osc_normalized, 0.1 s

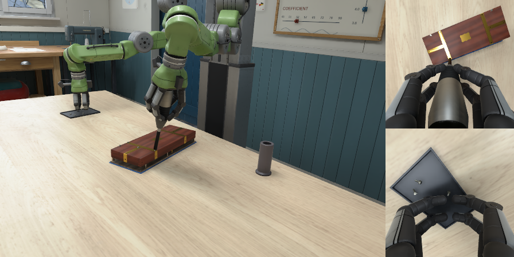R 517 -283 16, -10 -7 -99, -48 -87 11, 8, tips 18 -12 131, 18 12 130, -18 12 130, -18 -12 130. L 557 409 170, 1 -28 -96, -100 6 -3, 13, tips 19 14 145, 18 -15 145, -18 -12 144, -18 12 144. Base. Camera 1059 1120 423, -62 -71 -32, -76 64 5

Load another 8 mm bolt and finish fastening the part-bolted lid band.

[0.000, 0.000, 0.000, 0.000, 0.000, 0.000, 0.87, 0.000, 0.000, 0.000, 0.000, 0.000, 0.000, 0.000, 0.000, 0.000, 0.000, 0.000, 0.000, -0.004, -0.036, 0.005, 0.068, 0.001, 0.000, 0.99, 0.000, 0.000, 0.000, 0.000, 0.000, 0.000, 0.000, 0.000, 0.000, 0.000, 0.000, 0.000, 0.000, 0.000, 0.000]
